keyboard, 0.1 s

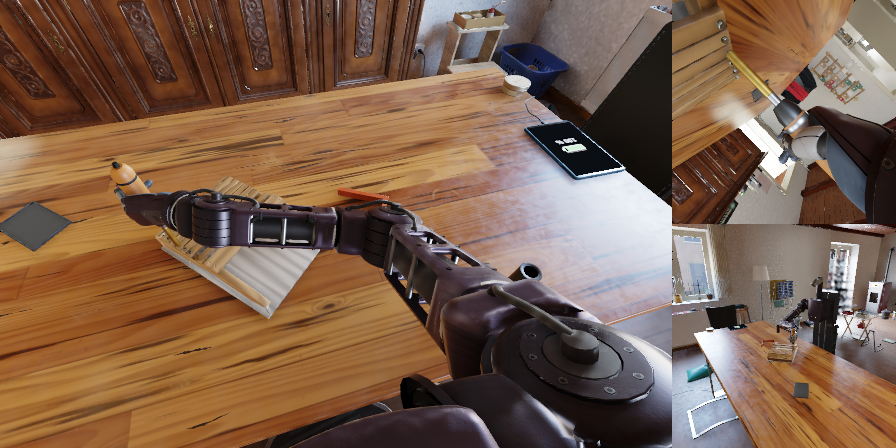R -337 387 371, -46 7 88, -86 19 -47, 0, tips 16 59 95, 18 62 104, 4 35 103, -10 47 101, -23 59 92. Base. Head -24 53. Camera 578, 0 80 60, 100 0 0

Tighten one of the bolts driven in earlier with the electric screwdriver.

> f1 s1
